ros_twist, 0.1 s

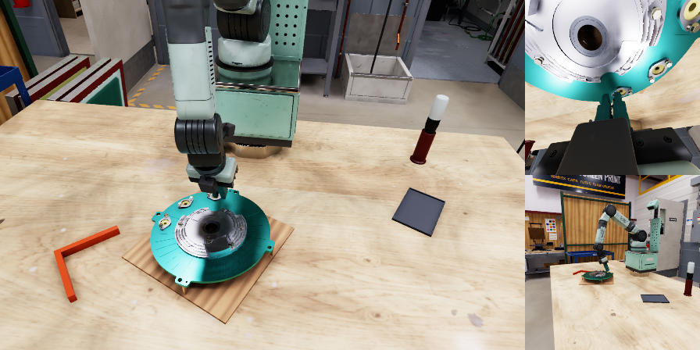R 339 -39 78, -37 4 -93, -10 -100 0, 8. Camera 916 107 600, -78 -6 -62, -11 99 3

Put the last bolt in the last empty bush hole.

twist: {linear: {x: 0.000, y: 0.000, z: -0.020}, angular: {x: 0.00, y: 0.00, z: 0.00}}
gripper: {position: 0.000}
